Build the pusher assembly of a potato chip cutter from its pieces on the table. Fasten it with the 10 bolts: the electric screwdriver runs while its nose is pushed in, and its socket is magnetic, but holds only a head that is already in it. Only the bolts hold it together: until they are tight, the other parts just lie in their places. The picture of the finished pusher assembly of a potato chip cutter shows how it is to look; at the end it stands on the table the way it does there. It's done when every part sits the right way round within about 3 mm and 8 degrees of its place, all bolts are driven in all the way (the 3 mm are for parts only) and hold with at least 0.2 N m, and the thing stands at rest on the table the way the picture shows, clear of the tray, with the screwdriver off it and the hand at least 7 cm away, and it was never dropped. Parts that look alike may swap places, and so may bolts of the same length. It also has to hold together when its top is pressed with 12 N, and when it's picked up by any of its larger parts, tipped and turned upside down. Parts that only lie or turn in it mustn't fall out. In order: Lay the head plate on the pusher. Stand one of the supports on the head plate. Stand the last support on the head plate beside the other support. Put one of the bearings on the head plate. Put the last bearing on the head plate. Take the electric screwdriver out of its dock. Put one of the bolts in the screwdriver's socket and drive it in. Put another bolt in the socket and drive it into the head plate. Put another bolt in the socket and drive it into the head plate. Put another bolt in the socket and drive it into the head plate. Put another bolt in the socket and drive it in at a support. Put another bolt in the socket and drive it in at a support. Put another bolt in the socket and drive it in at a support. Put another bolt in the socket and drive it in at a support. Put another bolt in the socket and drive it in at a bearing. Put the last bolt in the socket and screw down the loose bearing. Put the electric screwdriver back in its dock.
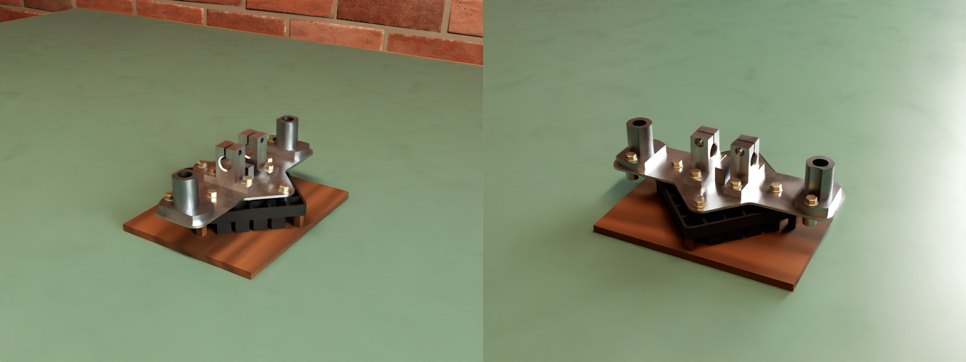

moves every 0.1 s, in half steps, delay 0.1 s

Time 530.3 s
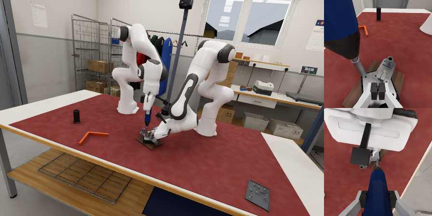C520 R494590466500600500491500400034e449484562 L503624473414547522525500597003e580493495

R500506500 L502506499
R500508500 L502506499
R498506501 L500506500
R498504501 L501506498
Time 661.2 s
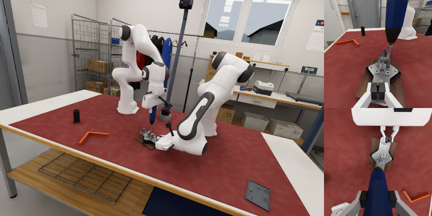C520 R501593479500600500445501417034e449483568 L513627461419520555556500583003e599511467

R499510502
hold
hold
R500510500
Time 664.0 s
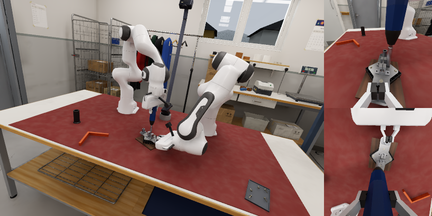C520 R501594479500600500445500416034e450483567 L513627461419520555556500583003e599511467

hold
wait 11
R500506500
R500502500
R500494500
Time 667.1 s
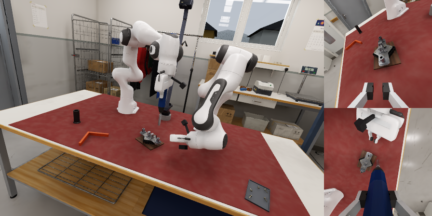C520 R511557445500600500468500405034e455490550 L533618444425541551566545560015e605499478

L563502461432538510500
L567502466433542507500
L575502472437544506500
L580504481441546505500
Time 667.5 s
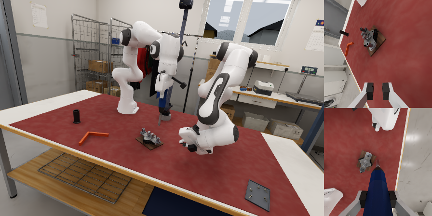C520 R511557445500600500468499405034e455490550 L547618436434561545571570510015e607494483

L582504488443550504500
L581504491445552504500
L578506481447556503500
L575508470449558503500
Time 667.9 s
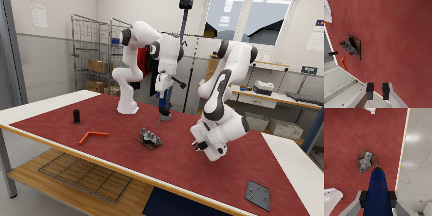C520 R511557445500600500468499405034e455490550 L564619432446576537561565455015e609490490

L569512459454560505500
L569514457458562506500
L571516465460566506500
L573514472460566506500e526504495
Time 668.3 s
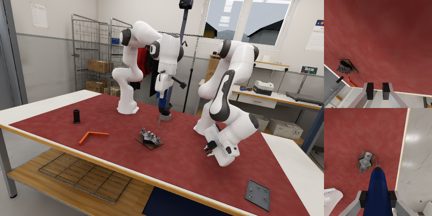C520 R511557445500600499468499405034e455490550 L578621426456585530533546418015e612490490

L576514482461566503500
L575514486465568502500
L574514482467570501500
L575516478469570501500
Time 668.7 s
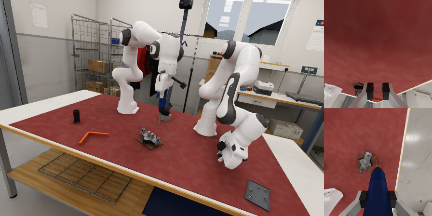C520 R511557445500600499468499405034e455490550 L596624420468592522479516404015e616491490

L573512472470570498500
L571510471472570498500
L572510468474572497500
L572512468476572495500
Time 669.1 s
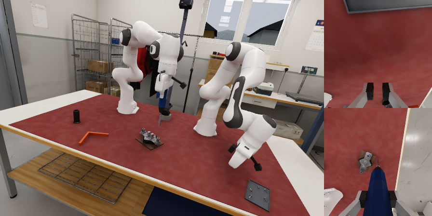C520 R511557445500600499468499405034e455490550 L612627415478596515432496427015e621492488

L571514467477572492500
L570514467479572492500
L569514465483574491500
L567512466485570490500
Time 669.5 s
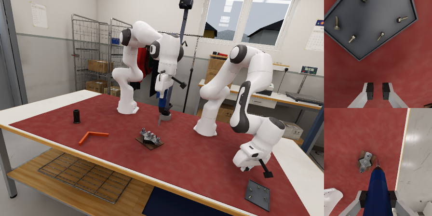C520 R511557445500600499468499405034e455490550 L627630408489599508404491475015e628496485

R500496500502500499500 L560512470487564491500
L552510478491552492500
R500498500 L537506485494538493500
L522504491494522495500
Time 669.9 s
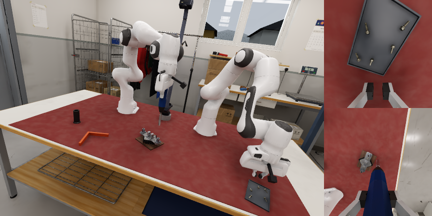C520 R511557445500600500468500405034e455490550 L639632403497600503402496519015e634500483

hold
hold
L500500500
hold
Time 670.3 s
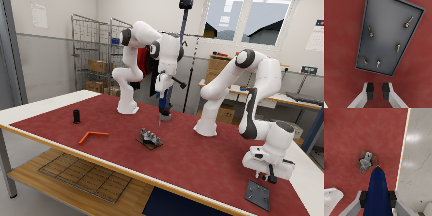C520 R511557445500600500468500405034e455491550 L643633401500600500406500533015e635500483

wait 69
L500502500500500500496
L499510496
L498520492
L495530489
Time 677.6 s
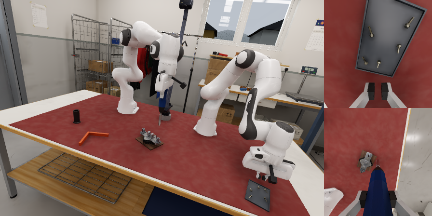C520 R511557445500600500468500405034e455490550 L643633401500600500405500532011e635501482

L494534487500498500500
L495532491
L499522496
L499514498
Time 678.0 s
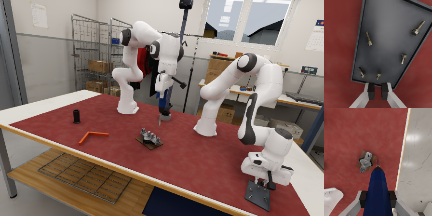C520 R511557445500600500468500405034e455490550 L642639399500600501405499532011e636506477

L500510500
L500510500
L500506500
L499504502
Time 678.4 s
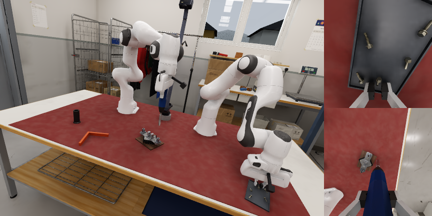C520 R511557445500600500468500405034e455490550 L642643398500600500405500532011e637507476

L501502502
hold
L500502500
L500500500500500500489
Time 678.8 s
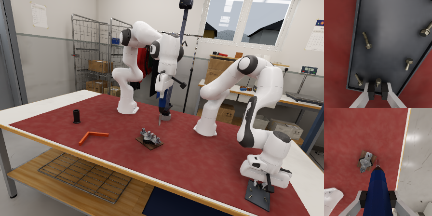C520 R511557445500600500468500405034e455491550 L642643399500600500405500532011e637508475

hold
L500500500
hold
hold
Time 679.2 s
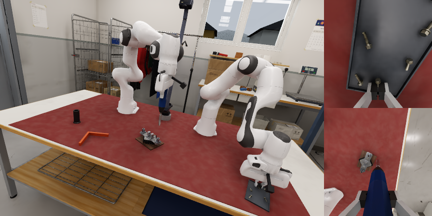C520 R511557445500600500468500405034e455491550 L642643399500600500405500532002e637508475

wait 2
L500498500
L502494499
L502478499
L500460500
L499452498
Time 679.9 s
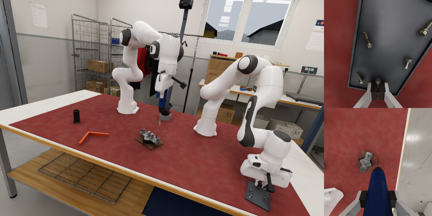C520 R511557445500600500468500405034e455491550 L642643399500600500405500532002e637507476

L500460500
L501476502
hold
hold
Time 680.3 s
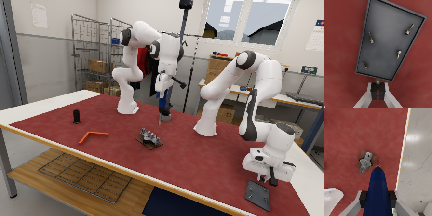C520 R511557445500600500468500405034e455491550 L642633399500600500405500532002e635502481

hold
hold
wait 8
L496500501500496500500
L488498503502488501500
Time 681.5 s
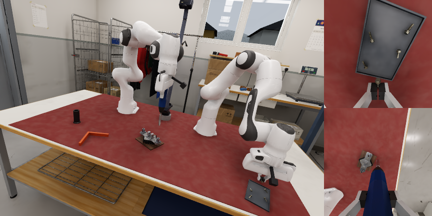C520 R511557445500600500468500405034e455490550 L642634399500600500405500531002e635502481

L477494507506474505500
L464490511509456508500
L451488517512440511500
L442486521514432513500
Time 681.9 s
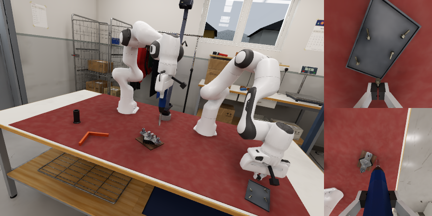C520 R511557445500600500468500405034e455491550 L636632400495600504400494506002e633501481

L438486522518426511500
L435484521522424510500
L435484521524426510500
L437484521526426509500
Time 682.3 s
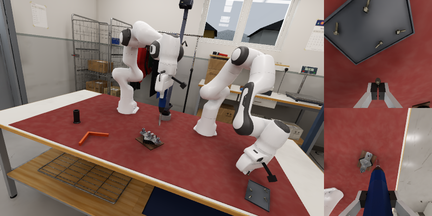C520 R511557445500600500468500405034e455491550 L623629405482598511413490451002e628498483

L438486522529426508500
L438484524533428505500
L438482524535430504500
L438482522536430502500
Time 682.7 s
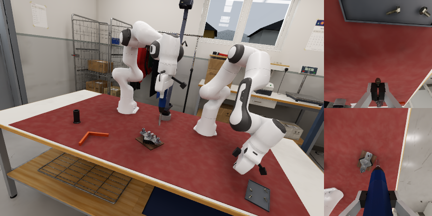C520 R511557445500600500468500405034e455491550 L611626409471594518447500415002e624495484

L437482521538430501500
L437482521539432499500
L439486520543434498500
L437486521545434497500
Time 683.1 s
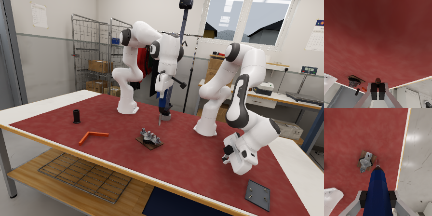C520 R511557445500600500468500405034e455491550 L597622414459588525497526403002e620494486

L437486521547436497500
L438484522548438494500
L438486522550440494500
L431486520554442492500
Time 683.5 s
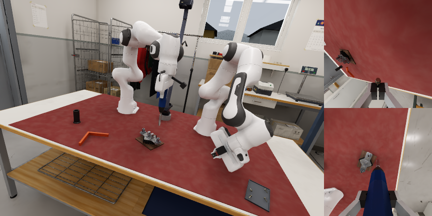C520 R511557445500600500468500405034e455491550 L582619419447578533545559433002e616493485

L427488519557444494500
L420490519559448495500
L416494525561450495500
L411496532565454493500
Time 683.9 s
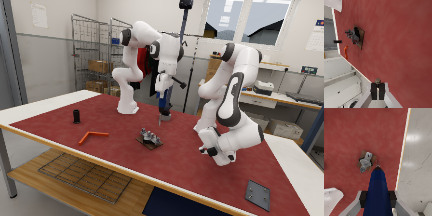C520 R511557445500600500468500405034e455491550 L568617422437567538565573479002e613495483

L411496537565456493500
L412498540569460494500
L412496540571464494500
L413496536572468491500
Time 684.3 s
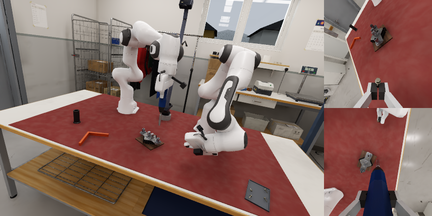C520 R511557445500600500468500405034e455490550 L549616429426550545566565537002e610498479

L410496533572470489500
L411496530572474489500
R500504500 L413494530566480491500
R498512501 L419496530554486492500
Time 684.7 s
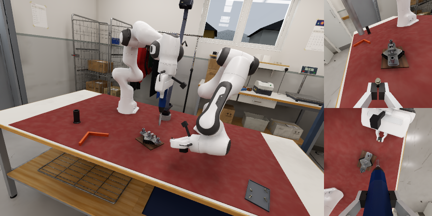C520 R511557445500600500468500405034e455490550 L528615437418527550556523580002e606503473

R496522501 L428498532538492495500
R498526501 L440498530520496498500
R498526501 L455500526508498500500
R498520501 L468500520
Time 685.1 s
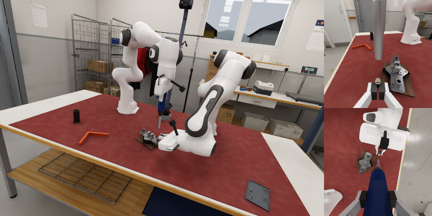C520 R511562445500600500468500405034e455491550 L513614443416517551552500586002e601507470

R498512501 L482500511
hold
L499500502
hold
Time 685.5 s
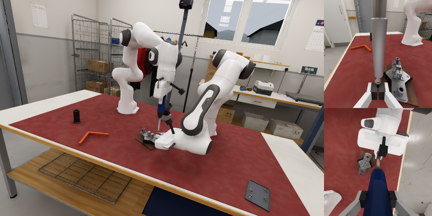C520 R511565445500600500468500405034e455491549 L510614445416517551552500586002e600507470

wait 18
R500500500
R500504500
R498510501
R499514502
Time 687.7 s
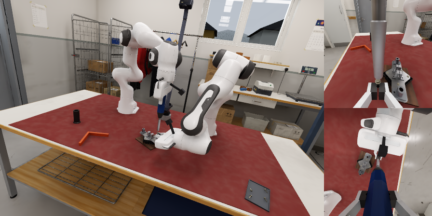C520 R511566445500600500468500405034e455491549 L510614445416517551552500586002e600507470

R498514501
R500512500
R499508498
R500510500 L500498500
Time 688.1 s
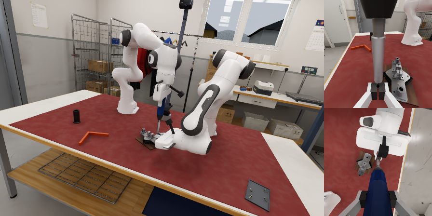C520 R510569445500600500468500405034e455491549 L510614445416517551552500586002e600507470

R500512500
R500512500
hold
hold
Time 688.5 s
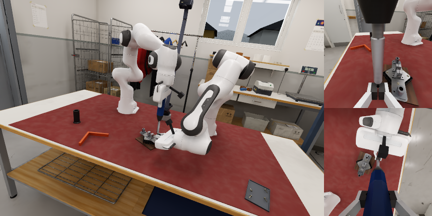C520 R511570445500600500468500405034e455491548 L510615445416518551552500586002e600507470

R499504502 L499496498500498500500
R501498502
R500498500 L500496500
R500500500500500500500
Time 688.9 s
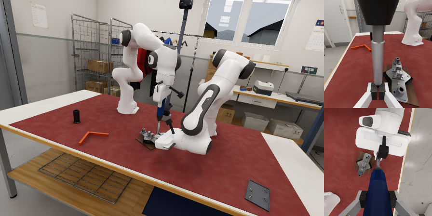C520 R510570445500600500468500405034e455491548 L510614445415518550551500586002e600507470

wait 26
L500500500500500500514
L500500500500500500512
hold
R500500500
hold
hold
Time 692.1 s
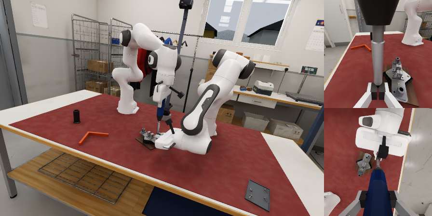C520 R510570445500600500468500405034e455491548 L510614445415518550551500586002e600507470

hold
hold
hold
hold
hold
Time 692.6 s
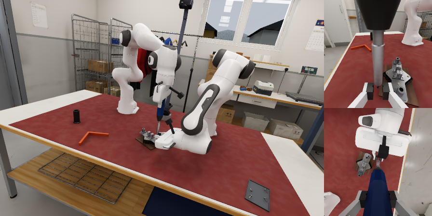C520 R510570445500600500468500405034e455491548 L510614445415518550551500586014e600507470

R498496501
R495496504 L502500499
R486496515500502500500 L510500497
R476498526500504500500 L520500496
R467500545500510500500 L533506507500502500500
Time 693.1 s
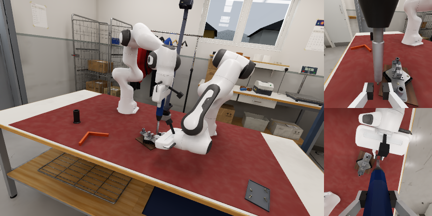C520 R509570446500600500468500405034e454490550 L511614445415518550551500586014e600507470

R461506566500514500500 L545512520499506498492
R459510581500520500500 L543518540499506496500
R459518587500524500500 L531524556497506497500
R464526577502522499500 L508530564498506499500
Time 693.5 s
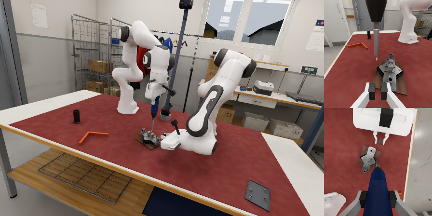C520 R502571457500600499460499408034e450484562 L518616448417519552553500585009e602505472

R472530560502516499500 L487528554499506498500
R483538536502510501500 L474526541
R492544517 L472524527
R497544505 L480518516
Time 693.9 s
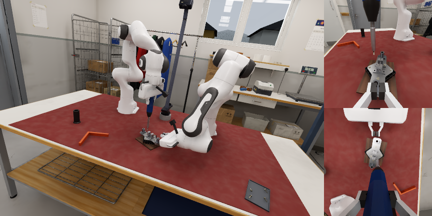C520 R495579472501600499447500415034e447481572 L517622460419520555556500583003e600506471

R500538500 L486508510
R500528500 L497504503
R500518500
R500508500
